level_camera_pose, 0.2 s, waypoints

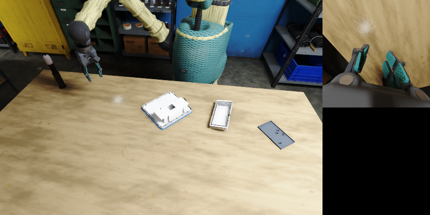R -358 551 752, -4 100 7, -80 1 -60, 48. Base. Camera 750, 0 73 68, 100 1 0
R410638438496600507420501440048 B500500500

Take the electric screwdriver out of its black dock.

R399634443497600506420501440051
